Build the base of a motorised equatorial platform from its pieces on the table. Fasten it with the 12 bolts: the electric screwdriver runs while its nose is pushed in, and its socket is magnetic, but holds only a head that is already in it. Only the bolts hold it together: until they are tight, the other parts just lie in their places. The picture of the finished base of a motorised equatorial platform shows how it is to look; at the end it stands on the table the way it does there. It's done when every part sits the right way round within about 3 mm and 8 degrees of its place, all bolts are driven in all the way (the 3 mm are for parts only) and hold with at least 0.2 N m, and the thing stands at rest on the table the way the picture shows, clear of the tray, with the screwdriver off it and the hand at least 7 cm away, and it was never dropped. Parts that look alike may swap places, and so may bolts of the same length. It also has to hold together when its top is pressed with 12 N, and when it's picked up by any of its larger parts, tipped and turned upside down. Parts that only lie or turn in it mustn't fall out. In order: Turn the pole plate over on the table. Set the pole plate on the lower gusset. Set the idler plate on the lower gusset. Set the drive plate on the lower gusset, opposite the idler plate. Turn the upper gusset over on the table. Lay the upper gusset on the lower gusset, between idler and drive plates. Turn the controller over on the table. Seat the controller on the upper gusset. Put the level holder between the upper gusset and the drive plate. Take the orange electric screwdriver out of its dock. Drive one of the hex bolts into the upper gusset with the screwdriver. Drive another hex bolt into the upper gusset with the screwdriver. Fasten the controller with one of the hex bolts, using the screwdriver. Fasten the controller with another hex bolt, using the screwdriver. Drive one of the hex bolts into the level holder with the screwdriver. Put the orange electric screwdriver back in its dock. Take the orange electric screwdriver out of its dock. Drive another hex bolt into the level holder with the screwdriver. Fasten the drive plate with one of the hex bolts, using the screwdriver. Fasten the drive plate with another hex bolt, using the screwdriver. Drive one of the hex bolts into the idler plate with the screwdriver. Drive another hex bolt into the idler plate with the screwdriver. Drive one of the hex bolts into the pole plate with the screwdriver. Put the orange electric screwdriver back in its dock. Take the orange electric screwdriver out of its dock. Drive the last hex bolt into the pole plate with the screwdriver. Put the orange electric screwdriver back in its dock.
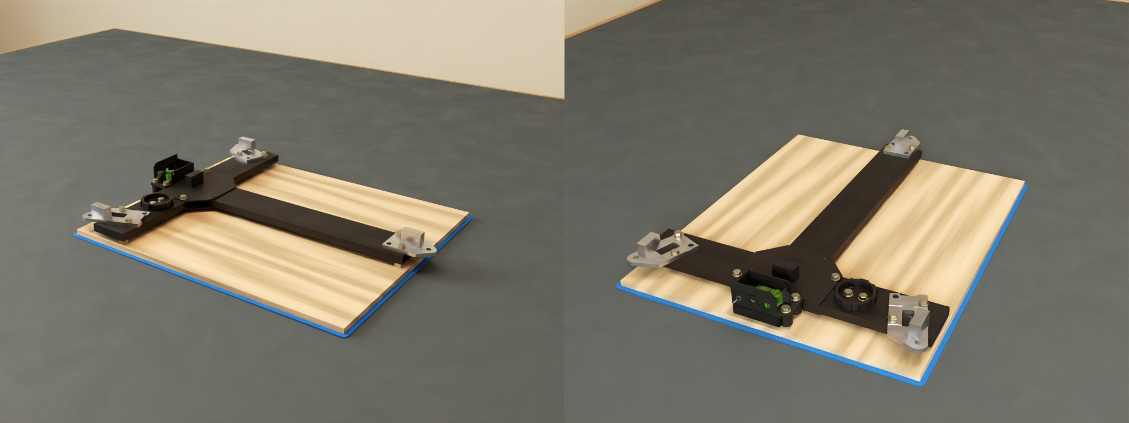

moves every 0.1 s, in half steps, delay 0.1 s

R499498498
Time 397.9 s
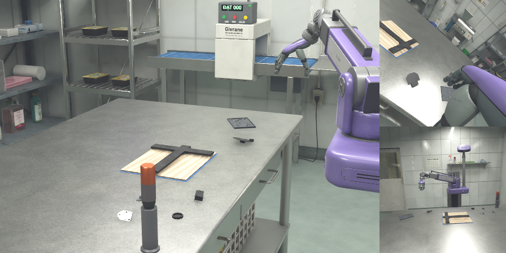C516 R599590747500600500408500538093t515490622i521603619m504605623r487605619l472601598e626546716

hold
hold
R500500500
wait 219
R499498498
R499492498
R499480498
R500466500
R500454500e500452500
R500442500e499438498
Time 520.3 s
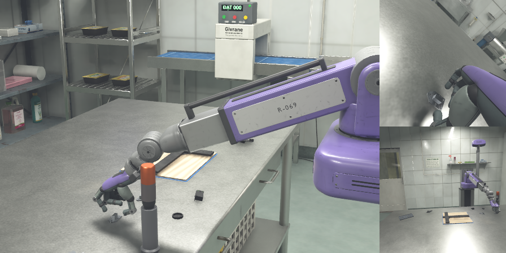C516 R450657581501600500405501532024t516518607i516578606m507536587r491531578l481532570e500597569

Rt501511498i501490499
Rt501510499i501495499
Ri501495499
Rt500499501i500499500
Rt500499498i501492497m500499498r500499498l501500499
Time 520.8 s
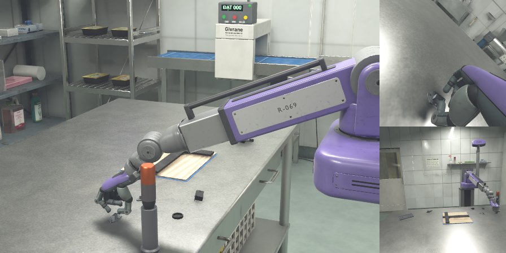C516 R450657581501600500405501532003t518533604i518566605m507536587r491531578l481532570e500597569

Rt501509494i503484491m500498496r500499496l502499496
Rt502520489i505478485m500498496r500499496
Rt502518492i503486491m500498496r500499496l502499496
Rt499494505i497512508m500501503r500501503l500501502
Rm500501503r500501503l499502504
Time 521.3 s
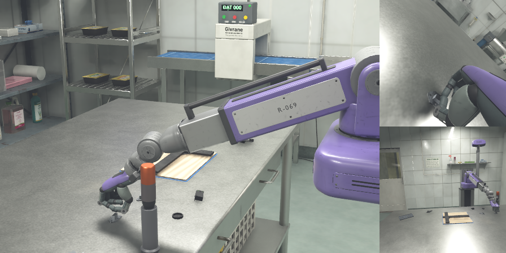C516 R450657581501600500405501532000t518540600i521551597m507534582r492530574l483531566e500597569

hold
Rm500501502r500500501
Ri500501500l500500501
Rm499501501
hold
Rl501500501
hold
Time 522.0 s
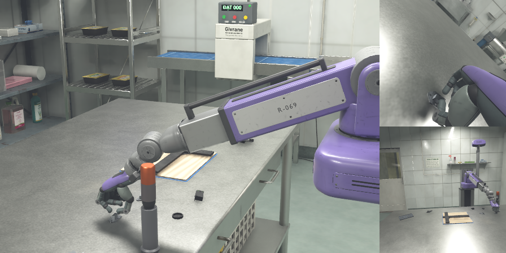C516 R450657581501600500405501532000t518534604i518562605m506536586r492531578l482532570e500597569

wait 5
R503500501
R501508502
R501514502501502502500
R501514502
R503510501
hold
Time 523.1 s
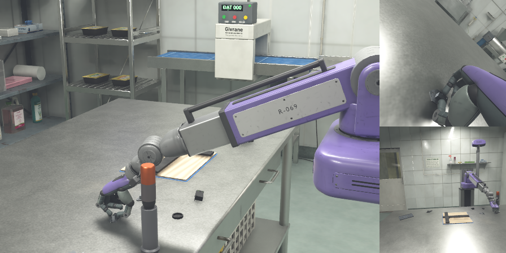C516 R450660581500600501405500533000t518534604i518562605m506536586r492531578l482532570e500600569

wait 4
Rt500501500i500499500
Rt500504500i500496499
Rt500505500i501495499
hold
Ri501496499
Rt500499499i500498499r500500499
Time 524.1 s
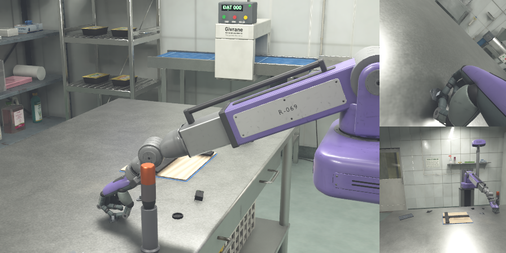C516 R450660581500600501405500533000t517538604i519558604m506536586r492531579l482532570e500600569

Rt500501498i500497498m501499496r500499496l501499497
Rm501498496l501499496
Rt501504498i501497498m501498496r500499496
Rm500498496r500499496l501499496
Rm500498496r500499496l501499496
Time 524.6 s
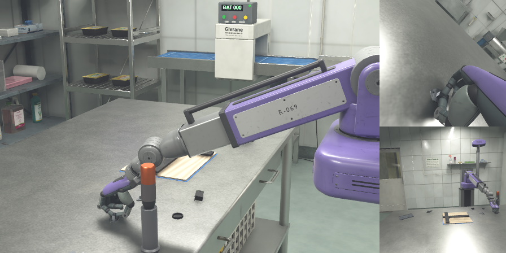C516 R450660581500600501405500533000t517538603i519557603m507534583r492530575l483531567e500600569

Ri500497499m500499496r500499496
Rm500499496r500499496l501500497
Rr500499496
Rm500500497
Rr500500497l500501499
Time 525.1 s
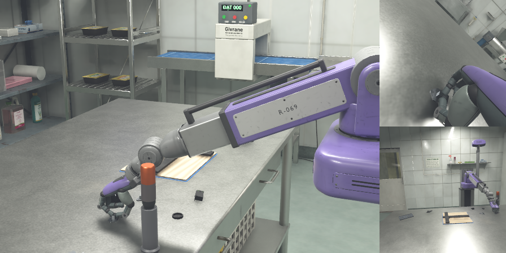C516 R450660581500600501405500533000t518538603i519557603m507532577r492529570l483530561e500600569

Rm500501498
hold
Rr500501498
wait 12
Rt500503499
hold
hold
hold
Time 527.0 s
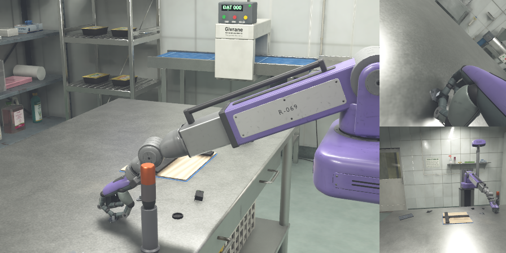C516 R450660581500600501405500533000t518538604i519557603m507533574r492529567l483531559e500600569

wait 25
R500498500
R501488502
R502476504
R506464517
R510456535500502500500
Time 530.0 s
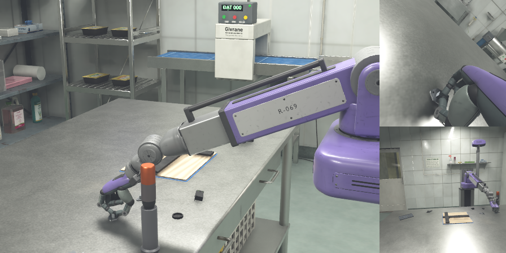C516 R450658581500600501405500533000t518538604i519557603m507533574r492529567l483531559e500598569

R518460562500504500500
R524466584500504500500
R527474598500504500500
R528478602500506500500
R532482604500506500500
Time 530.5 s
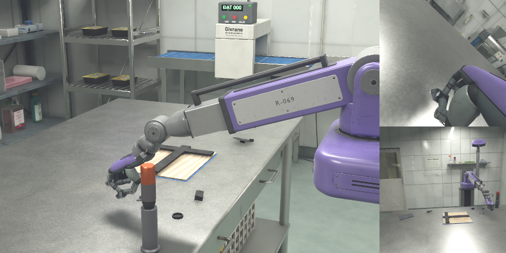C516 R455649598500600500406500535000t517538604i519557603m507533574r492529567l483531559e504591583

R533486602500506500500
R530484601500506500500
R527482598502506499500
R528482597502506499500
R531482598
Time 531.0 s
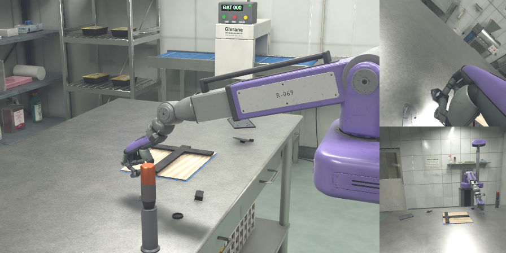C516 R462644626500600500408500540000t517538604i519557603m507533574r492529567l483531559e510587605

R529482599501504502500
R528484600501506502500
R527492594502506499500
R525500581502506499500t501503498
R519512559
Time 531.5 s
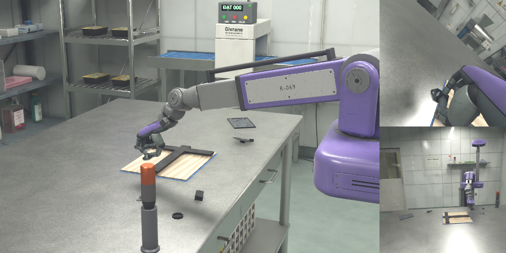C516 R470641652500600500410500544000t517538604i519557603m507533574r492529567l483531559e514585627

R512520534
R505516515
hold
hold
hold
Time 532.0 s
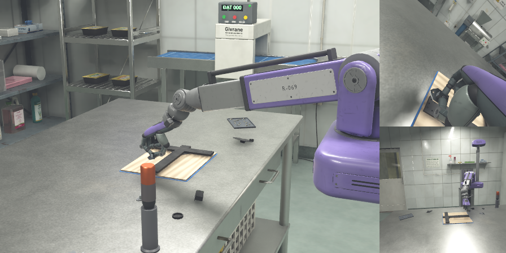C516 R472644661500600500411500545000t518538603i519557603m507533574r492529567l483531559e516588634

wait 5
Rt500503499
hold
hold
hold
hold
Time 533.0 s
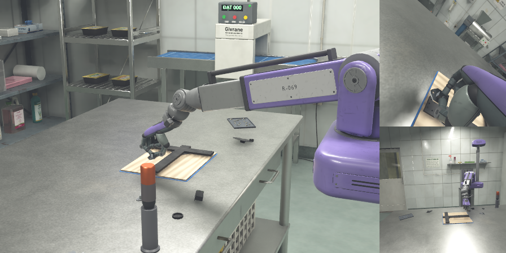C516 R472644661500600500411500546000t518538604i519557603m507533574r492529567l483531559e516588634

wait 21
R502500499
R502508499
R502518499
R502530499500498500500
R501538502
R500534500
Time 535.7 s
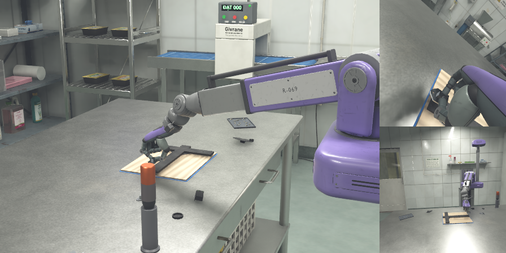C516 R472649661500600500411500545000t518538604i519557603m507533574r492529567l483531559e516591634

R502524499t501503498
R502510499
hold
hold
hold
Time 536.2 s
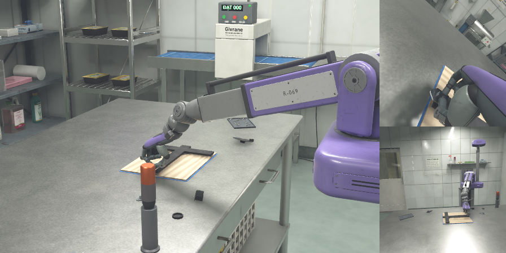C516 R472654661500600500411500545000t518538603i519557603m507533574r492529567l483531559e516596635

hold
hold
hold
hold
hold
hold
Rt500503499
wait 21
R502500499499498503500
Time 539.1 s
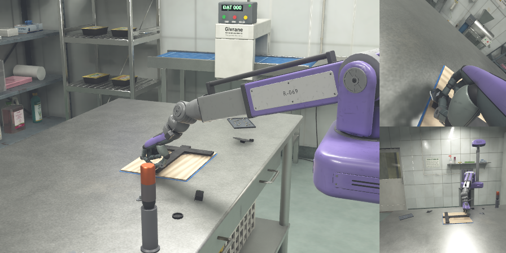C516 R472654661500600500411500545000t518538604i519557603m507533574r492529567l483531559e516596635

R501502497500496504500
R501504497
R500502500
R501502502
hold
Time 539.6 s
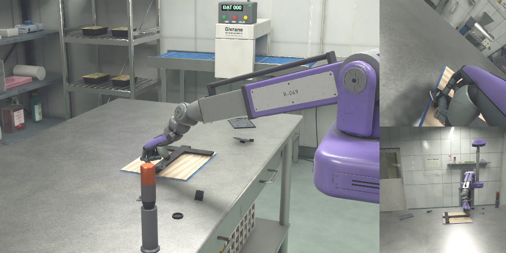C516 R472655661498600500410498543000t518538604i519557603m507533574r492529567l483531559e517598635

R500500500
R498500501
R498502501
hold
R500502500
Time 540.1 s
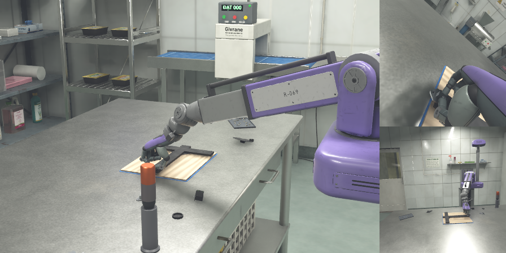C516 R472655661498600500410498543000t518538604i519556603m507533574r492529567l483531559e516598635

hold
hold
R502500499
hold
Rt501504498
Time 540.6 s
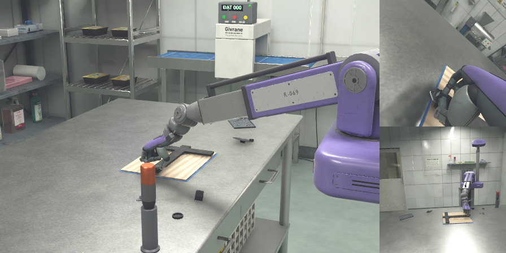C516 R472656661498600500410498543000t518538604i519556603m507533574r492530567l483531560e516598635

hold
hold
R500500500i501497499
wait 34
Rt501502499i500499499
Rt500499500i500501500
hold
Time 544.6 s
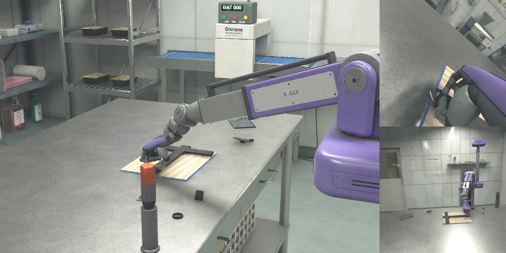C516 R472656661498600500410498543000t518538604i520556603m507533574r492530567l483531560e516598635

Rt500499500
Rt500498500i500501500
Rt500497501i500502501
Rt500495501i499504501
Rt500495501i499505502
Rt500496501
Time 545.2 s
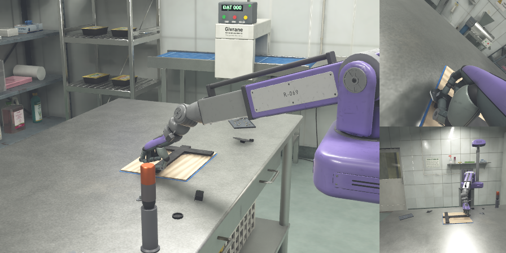C516 R472656661498600500410498543000t518535603i520559604m507533574r492530567l483531560e516598635

Rt500497500i500504501
Rt501500500i500503501
Rt500501500
R502494499i499501501m499503513r499502511l499501511
R502486499t499502499i499498500m499503511r499501510l499501510
R502476499t500503498i500496498m500501504r500500503l500500504
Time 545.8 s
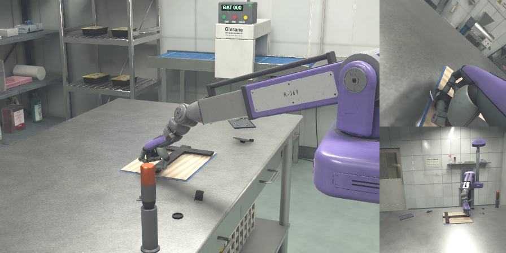C516 R472655661498600500410498543001t518532604i519562604m507533577r492530569l483531562e516598635

R502468499t500501500i499500500m500501503r500501503l500501502
R502474499i500502501l500501502
hold
R501496502l500500502
hold
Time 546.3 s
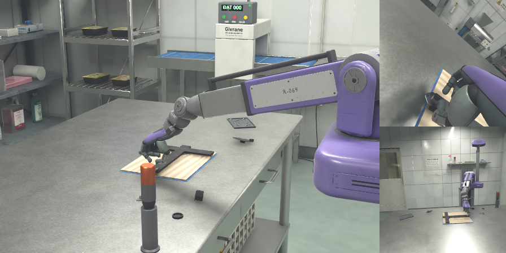C516 R472650661498600500410498543000t518533604i519562605m506536586r492531578l482532570e517593635

hold
R502498499
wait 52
R502494499
R502488499
R502480499
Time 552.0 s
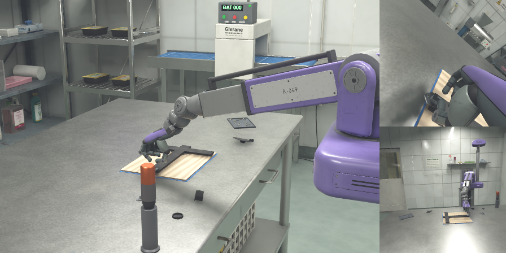C516 R472649661498600500410498543001t518533604i519562605m506536586r491532578l482532571e517593635

R500474500
R500472500
R500472500
R500478500
hold
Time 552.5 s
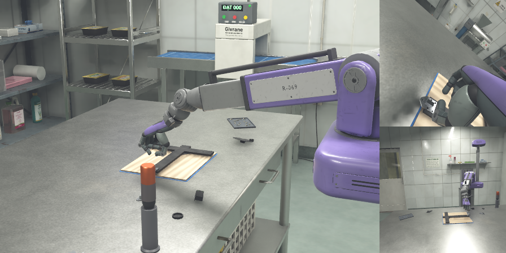C516 R472643661498600500410498543001t518533604i519562605m506536586r491532578l482532571e517588635

hold
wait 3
B499501500
B497509500
B493521501
B489533501
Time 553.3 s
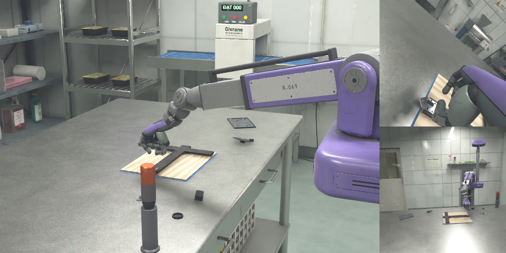C516 R472643660498600500410498543001t518533604i519562605m506536586r491532578l482532571e517587633

B485543501
B483550501
B482554502
B481555502
B482553501
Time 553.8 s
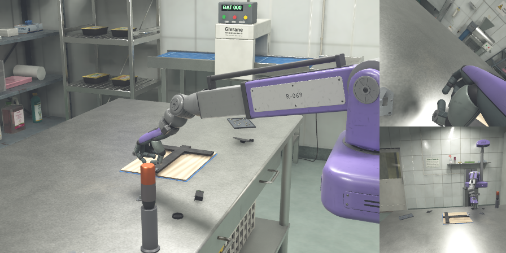C516 R469642633498600500410498543001t518533604i519562605m506536586r491532578l482532571e514587607

R503498501 B484548501
B487539502
B490528501
R502500504498500501500 B494515500
hold
